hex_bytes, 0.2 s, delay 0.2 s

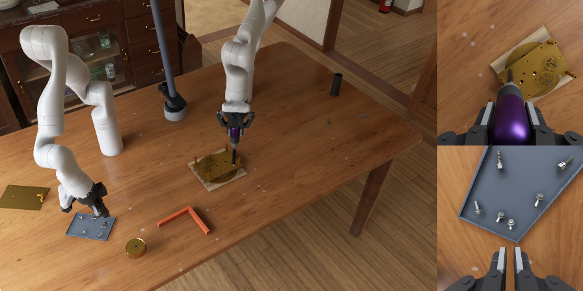R -390 1122 854, 26 96 10, -37 0 93, 8. L 59 971 1101, 0 100 0, -100 0 6, 33. Camera 1194, 0 69 72, 100 0 0

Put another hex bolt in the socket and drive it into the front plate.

81C80D882800800800E507FB7F8850800800800FFF
